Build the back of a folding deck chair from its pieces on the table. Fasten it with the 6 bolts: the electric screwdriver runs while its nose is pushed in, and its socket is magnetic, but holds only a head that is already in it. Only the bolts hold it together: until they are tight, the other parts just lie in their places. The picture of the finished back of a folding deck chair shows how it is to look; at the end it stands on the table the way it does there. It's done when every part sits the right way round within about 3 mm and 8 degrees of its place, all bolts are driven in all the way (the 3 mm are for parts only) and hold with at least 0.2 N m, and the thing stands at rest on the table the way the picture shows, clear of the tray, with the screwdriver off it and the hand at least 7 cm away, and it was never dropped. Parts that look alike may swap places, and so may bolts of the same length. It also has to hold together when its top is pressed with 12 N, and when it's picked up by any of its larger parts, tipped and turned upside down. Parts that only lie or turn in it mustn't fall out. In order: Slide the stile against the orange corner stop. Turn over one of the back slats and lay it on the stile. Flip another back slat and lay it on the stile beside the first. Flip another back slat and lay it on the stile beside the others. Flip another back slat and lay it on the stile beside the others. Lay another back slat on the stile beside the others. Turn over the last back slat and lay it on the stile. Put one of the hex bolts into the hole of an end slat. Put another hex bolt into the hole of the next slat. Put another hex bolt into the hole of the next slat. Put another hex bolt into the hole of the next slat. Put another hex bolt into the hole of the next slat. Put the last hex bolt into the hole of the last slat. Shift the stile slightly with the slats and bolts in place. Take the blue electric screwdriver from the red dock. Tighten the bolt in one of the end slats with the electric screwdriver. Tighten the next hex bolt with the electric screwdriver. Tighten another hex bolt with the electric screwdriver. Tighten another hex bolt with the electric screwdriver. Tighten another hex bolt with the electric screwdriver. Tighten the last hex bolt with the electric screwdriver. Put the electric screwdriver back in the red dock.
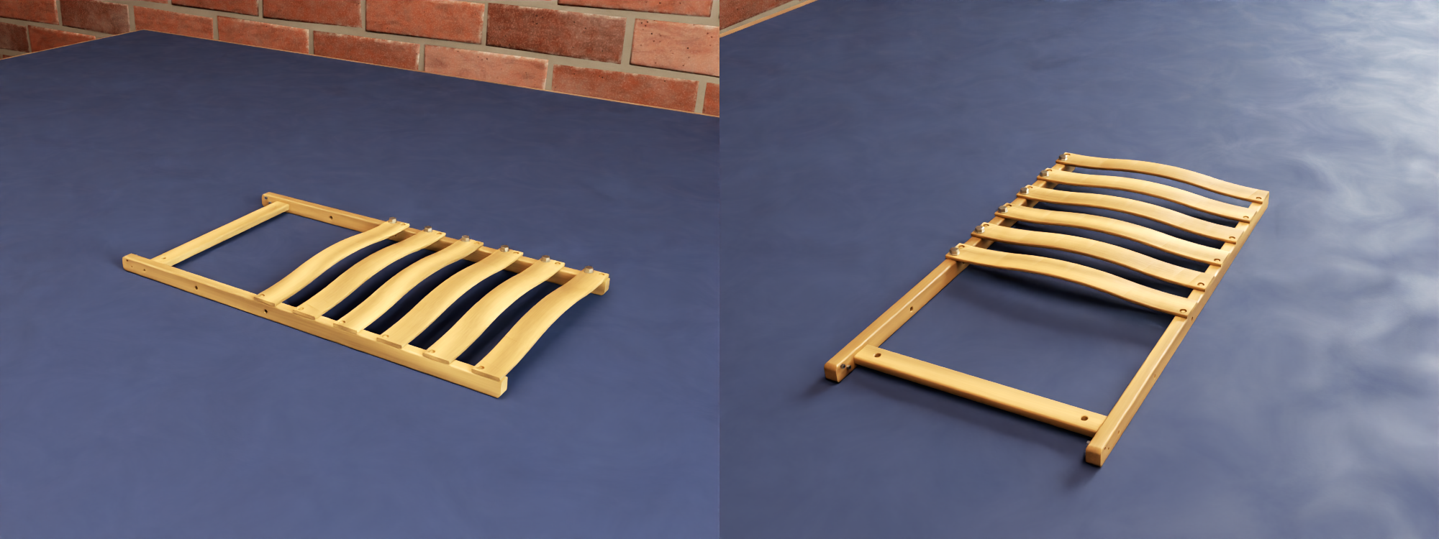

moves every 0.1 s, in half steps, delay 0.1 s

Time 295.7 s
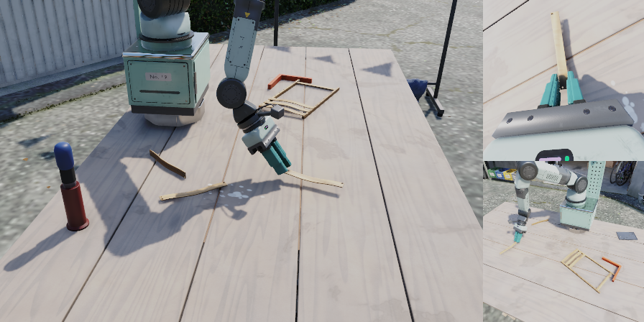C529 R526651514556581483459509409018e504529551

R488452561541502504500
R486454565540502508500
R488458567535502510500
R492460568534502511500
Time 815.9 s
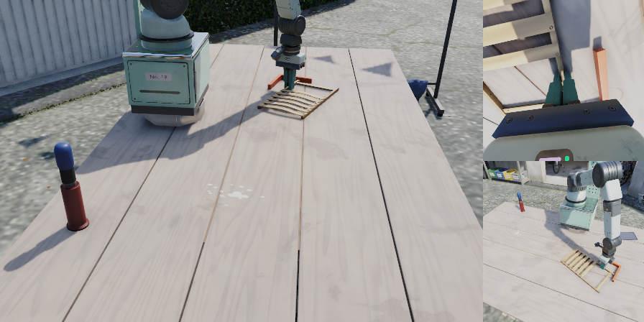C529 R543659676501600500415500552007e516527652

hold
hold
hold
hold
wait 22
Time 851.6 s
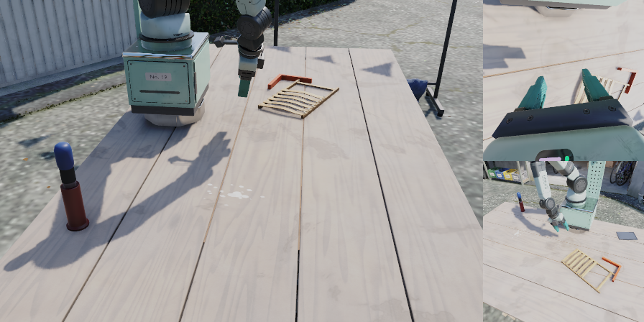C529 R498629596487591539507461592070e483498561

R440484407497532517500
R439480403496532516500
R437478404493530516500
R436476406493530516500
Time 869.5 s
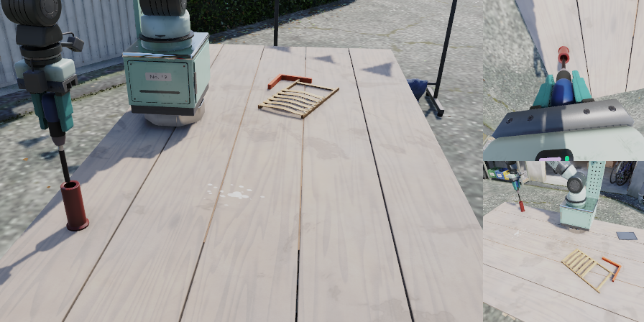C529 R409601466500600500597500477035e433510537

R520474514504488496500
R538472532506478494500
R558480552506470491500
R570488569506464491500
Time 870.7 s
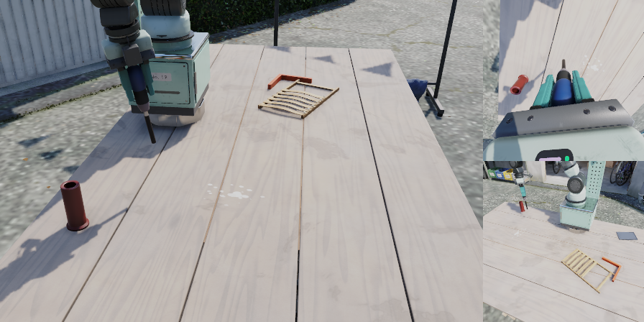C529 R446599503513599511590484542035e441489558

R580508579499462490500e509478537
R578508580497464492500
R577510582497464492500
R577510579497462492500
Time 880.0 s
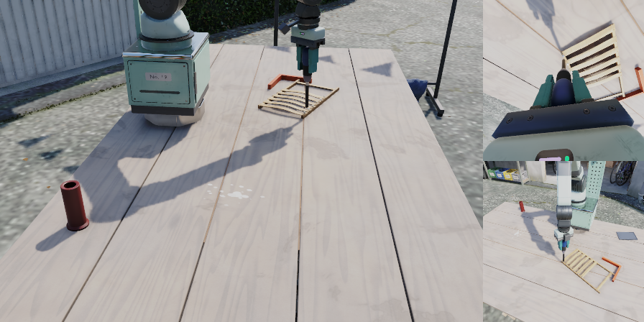C529 R549621611504600499434503575035e502495603

R487512490500502500500
R491516494
R496518499
R499518501
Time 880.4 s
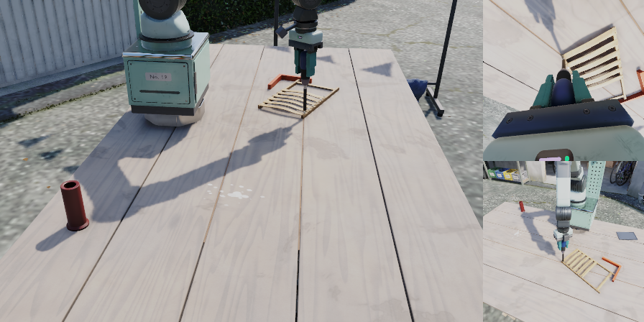C529 R548624610504600499434503575035e503495602

R500516500
hold
hold
R499504501
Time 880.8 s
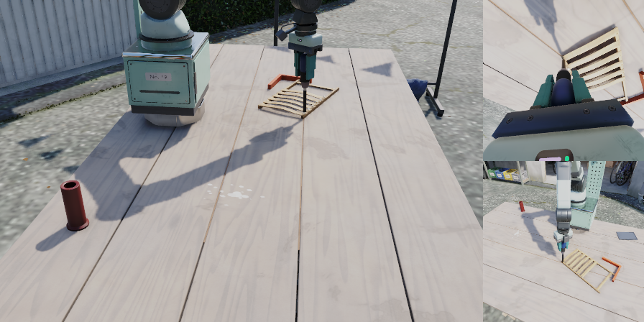C529 R548625610504600499434504575034e504496603

hold
R499506499
hold
R497506500
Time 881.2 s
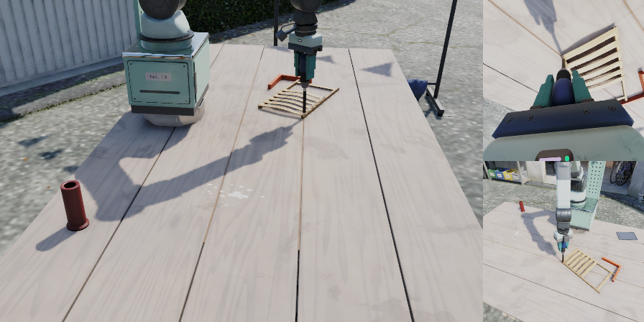C529 R548626610505600499434503575034e504496602

hold
hold
R496506499
hold
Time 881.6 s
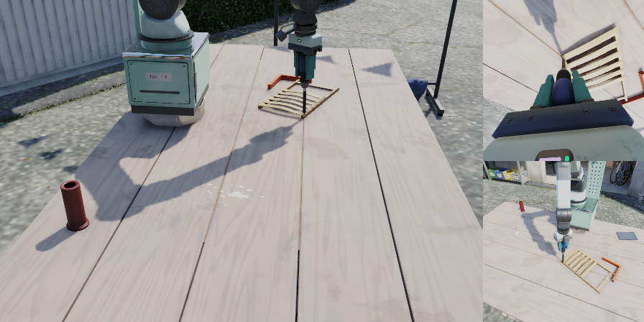C529 R548626610505600499434504575034e504496603

hold
R497506500
hold
hold
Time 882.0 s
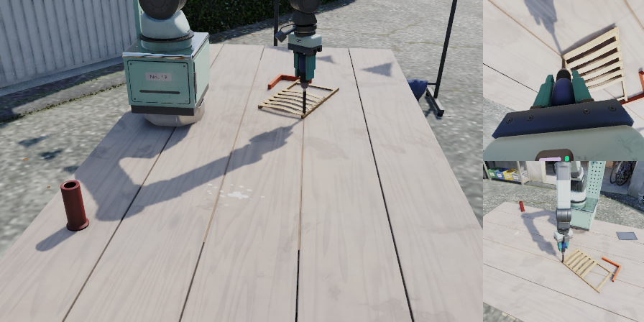C529 R548626610505600499434504575034e504496603

hold
R497506500
hold
hold
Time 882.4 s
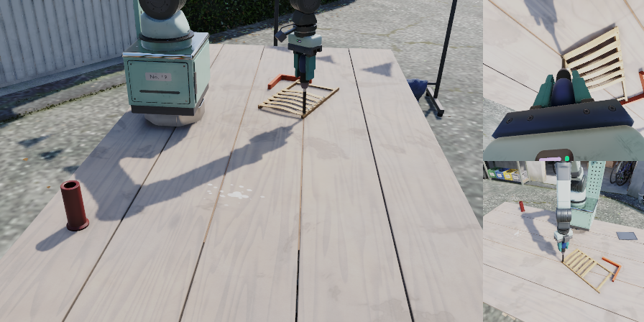C529 R548626610505600499434504575034e505497603

R496506499
hold
R497508500
R497506500
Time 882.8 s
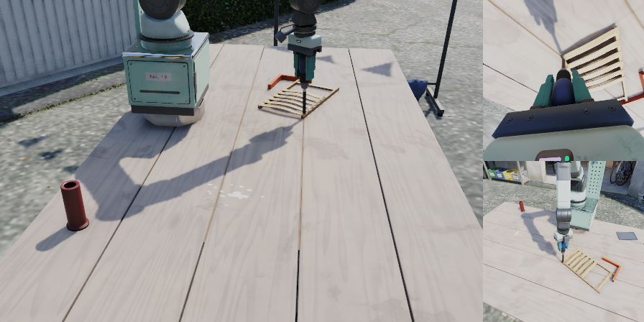C529 R547626610505600500434504575034e505497603

hold
hold
R497508500
hold
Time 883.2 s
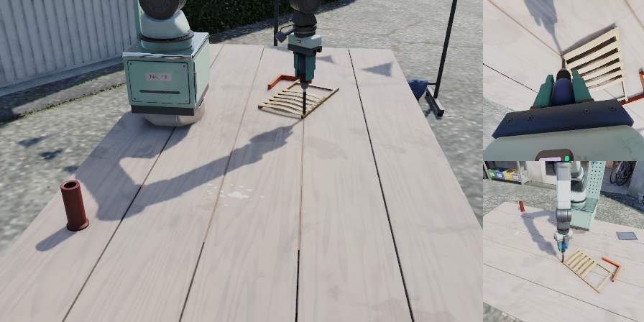C529 R547626610505600499434504575034e505497603

hold
hold
hold
hold
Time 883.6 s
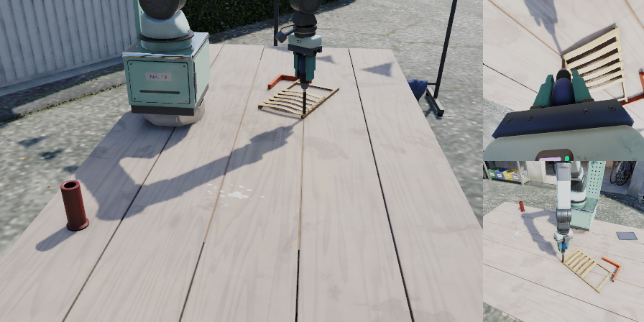C529 R548627610505600499434504575034e505497603

R496506499501502501500
hold
R497508500
hold
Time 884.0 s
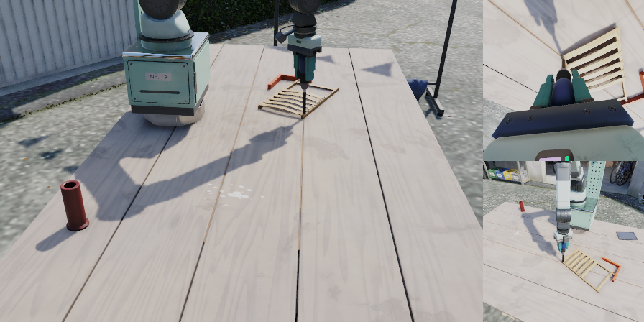C529 R547627610506600500434504575034e505497602

R497506500
hold
hold
hold
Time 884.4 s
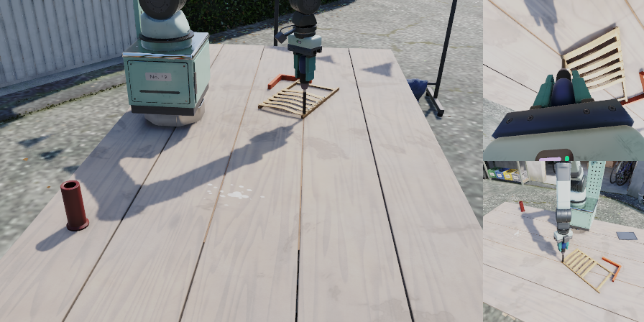C529 R547627610505600500434504575034e505497603

hold
hold
hold
hold
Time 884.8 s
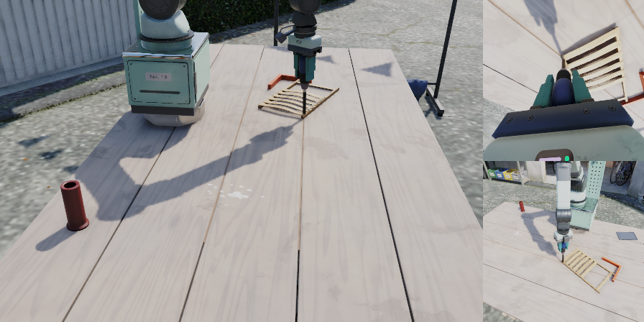C529 R547627610505600500434504575034e505497603

hold
hold
hold
hold
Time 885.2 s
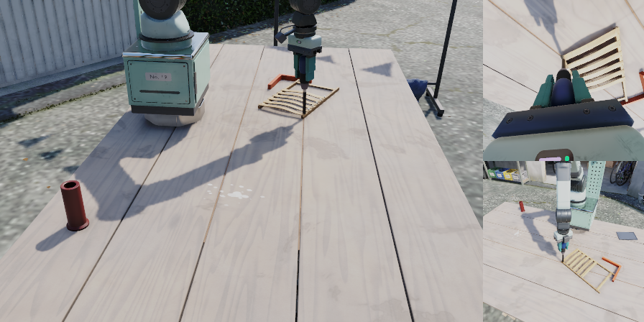C529 R547627610505600500434504575034e505497603

hold
hold
hold
hold
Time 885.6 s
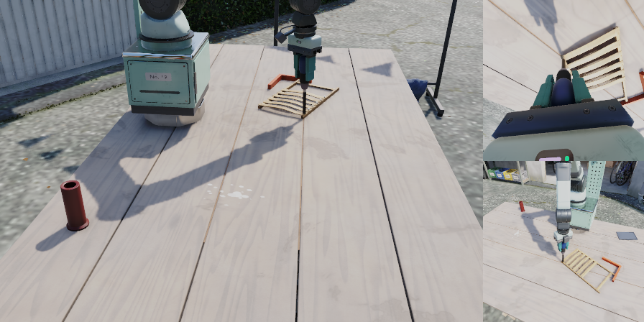C529 R547627610505600500434504575034e505497603

hold
hold
hold
hold
hold
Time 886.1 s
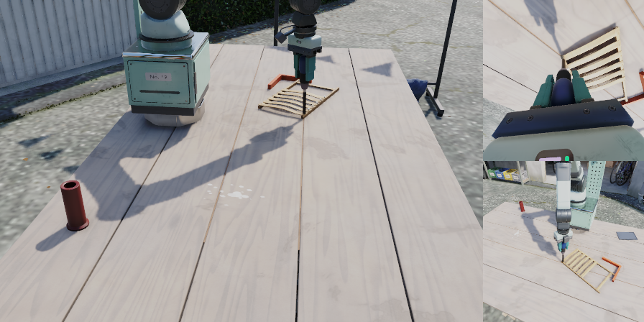C529 R547627610505600500434504575034e505497603

hold
hold
hold
hold
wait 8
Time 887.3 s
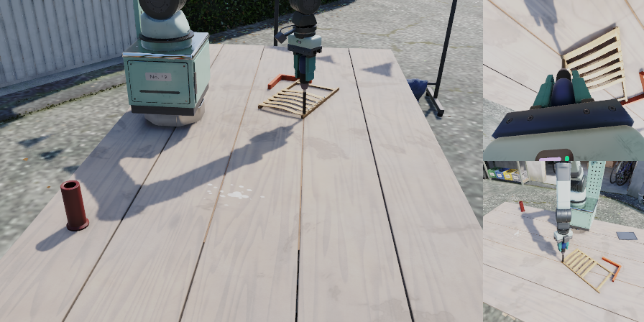C529 R547627610505600500434504575034e505497603

hold
hold
hold
hold
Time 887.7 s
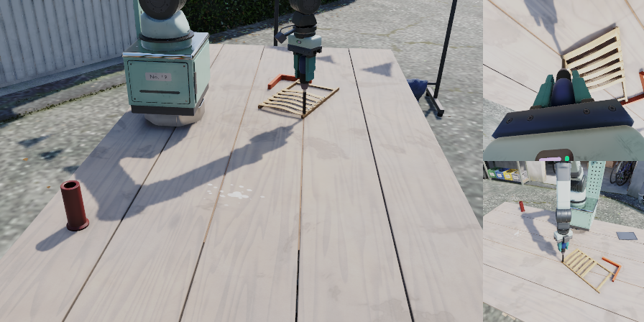C529 R547627610505600500434504575034e505497603

hold
hold
hold
hold
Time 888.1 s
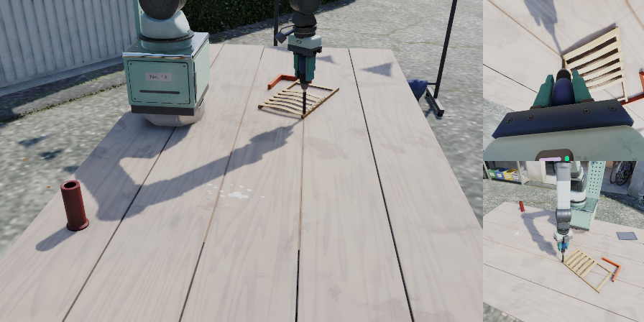C529 R547627610505600500434504575034e505497603

hold
hold
hold
hold
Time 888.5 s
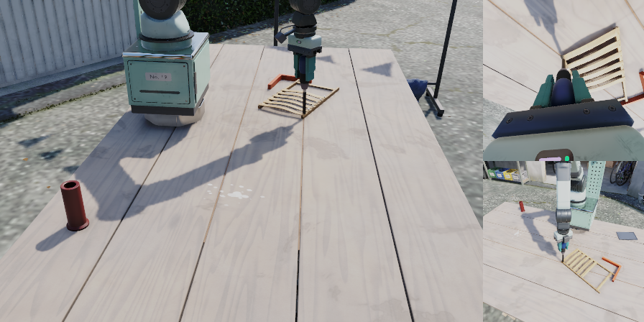C529 R547627610505600500434504575034e505497603

hold
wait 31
R500506506494500506500
R506504514487500510500
R511504523480500514500
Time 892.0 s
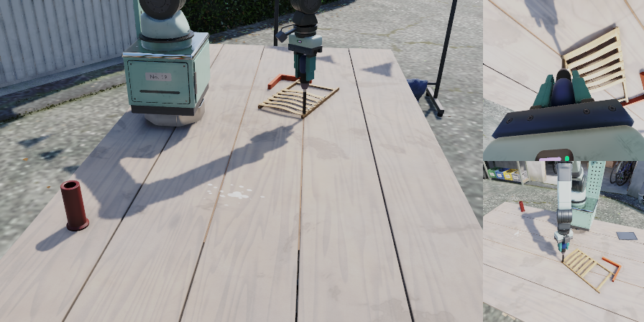C529 R548627611503600497434505575034e505497604

R514504528477500517500
R517508531473500518500
R520510534472500520500
R520512534472500520500
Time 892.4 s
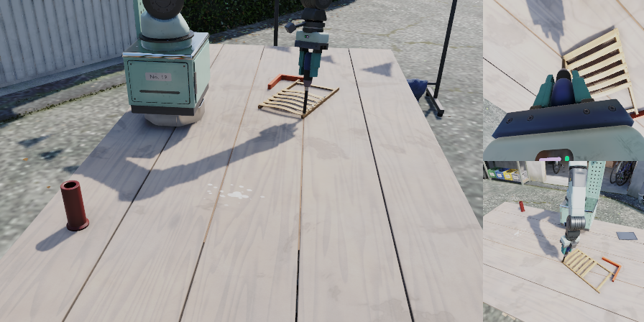C529 R551627616491597477433511573034e510502618

R519514532473500518500
R513514527477500514500
R511510523483500511500
R507502516490502507500
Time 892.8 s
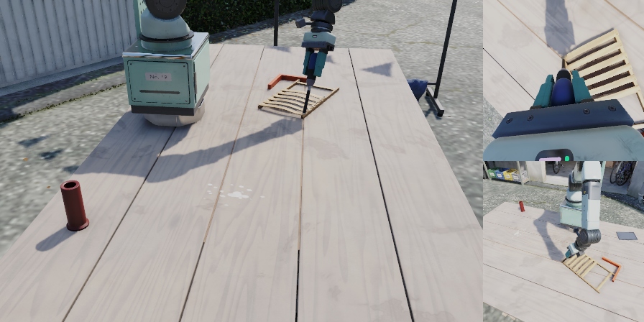C529 R555629622479588458431517571034e516513632

R506496511
R504490507501500499500
R503488503506500497500
R500484497511500494500
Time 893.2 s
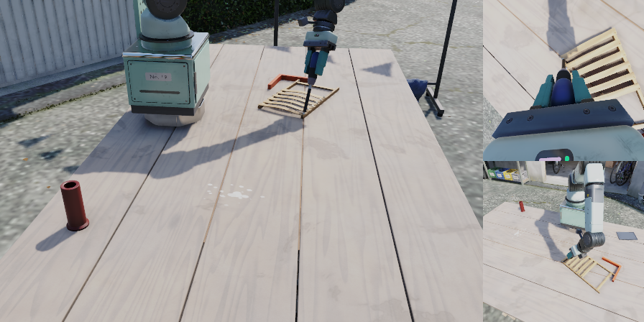C529 R556628624478587457431518571034e517516634

R500482492518500490500
R496476487524500484500
R493474484528502483500
R491476483530500481500
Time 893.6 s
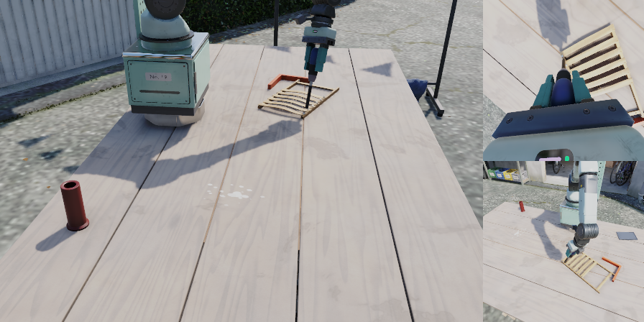C529 R555624623486594470433513573034e514508628

R491482480531500480500
R491488483528500483500
R493490484525500483500
R494496492518500487500
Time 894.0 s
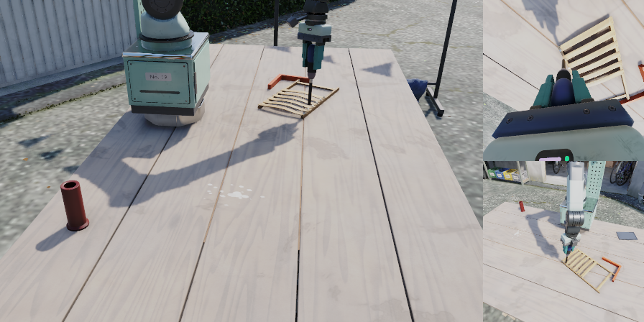C529 R554621619498600491434506575034e507498615

R497500494514502491500
R499502499508500494500
R499500499504500499500
hold
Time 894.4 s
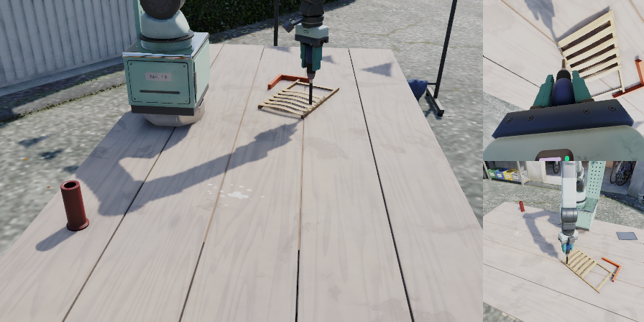C529 R553621618505600500435503576034e504496608

hold
hold
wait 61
R499502499
R493508496
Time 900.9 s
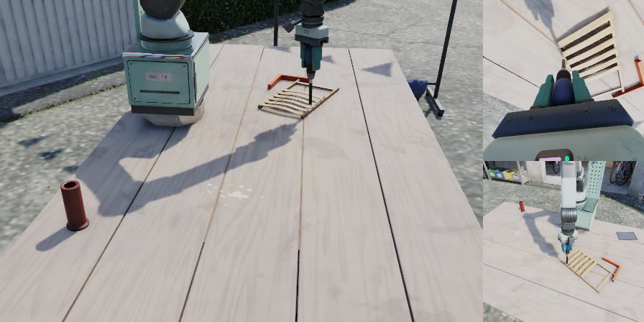C529 R553621618504600500435503576034e504496607

R490514493
R494516497
R499518499
R500516500
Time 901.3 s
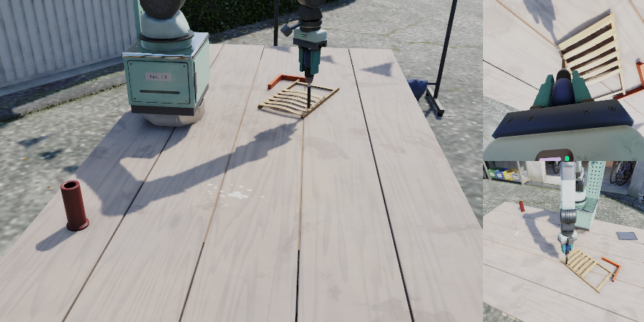C529 R552624617504600500435503576034e506497607

R500514500
R499510501
R500504503
R500502500
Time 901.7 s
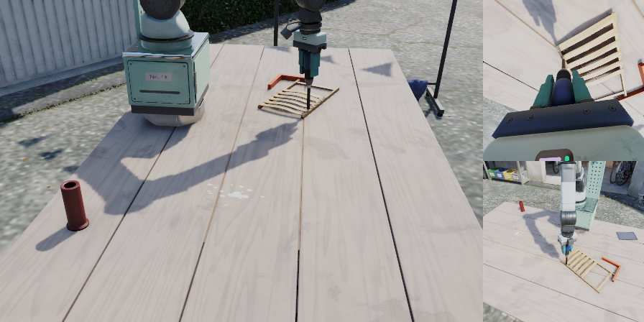C529 R552626617504600500435503576034e507498607

R500506500
hold
R497506500
hold
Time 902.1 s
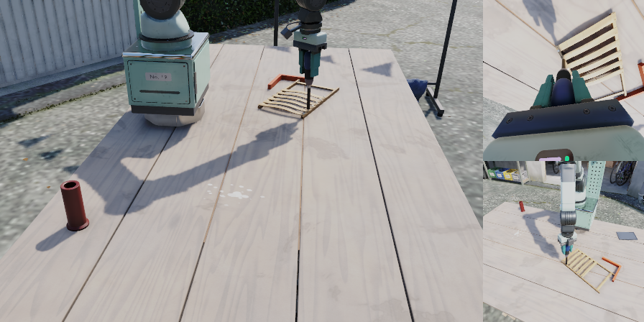C529 R552626617504600500435503576034e507498607

hold
hold
R497506500500500500500
R496506501
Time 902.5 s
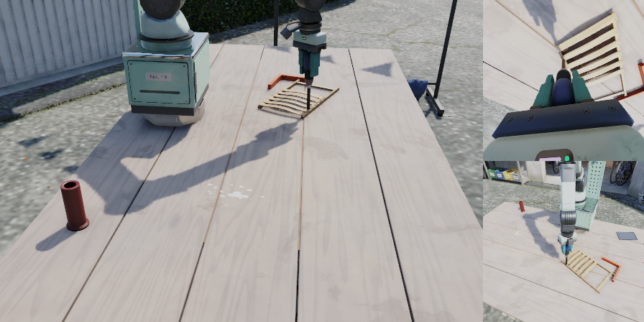C529 R552626617504600500435503576034e507498607

hold
R497506500
hold
hold
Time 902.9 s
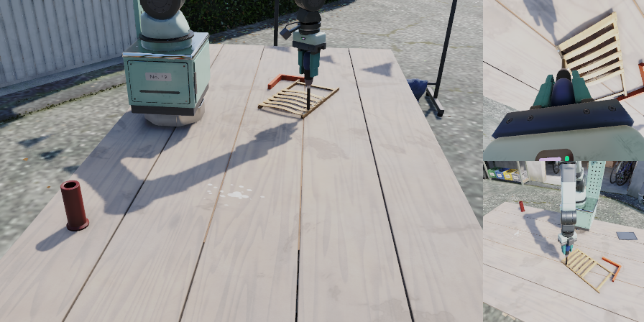C529 R552626617505600500435504576034e506498608

R497506500
hold
hold
R497506500
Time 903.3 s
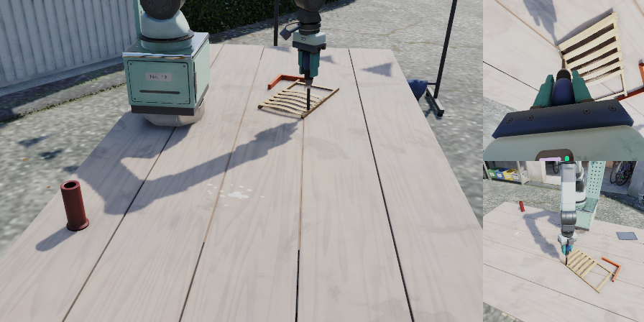C529 R552626617505600500435504576034e507498608

R497508500
hold
hold
hold
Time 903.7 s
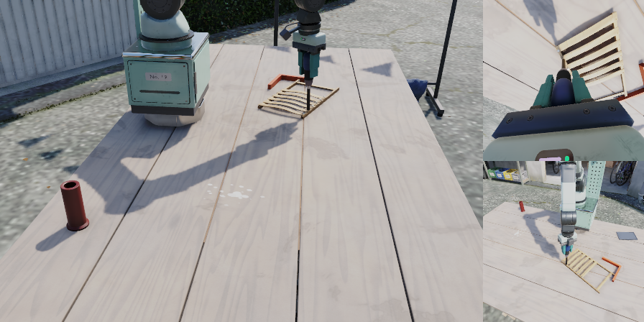C529 R552626617505600500435504576034e507498608

hold
hold
hold
hold
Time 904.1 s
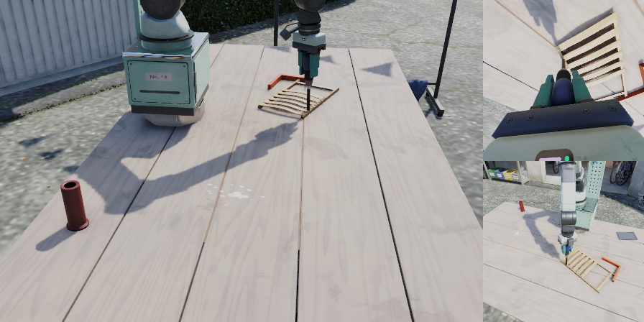C529 R552627617505600500435504576034e507498608

R497506500
R497508500
hold
R497506500
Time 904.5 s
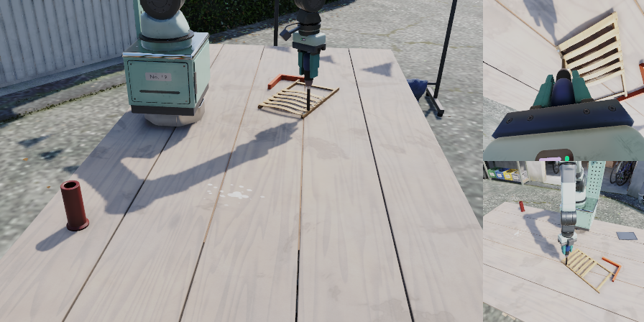C529 R552627617505600500434504575034e507498608

hold
hold
hold
hold
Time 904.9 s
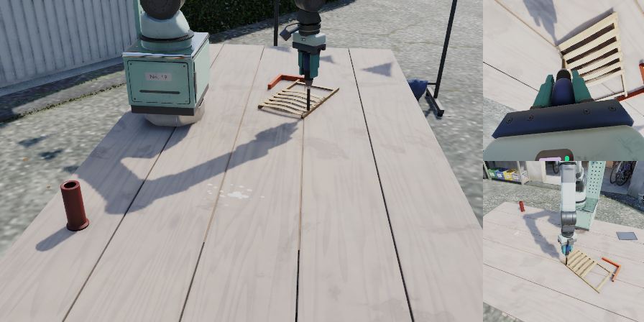C529 R552627617505600500435504576034e507498608

R497508500
hold
R497506500
hold
hold
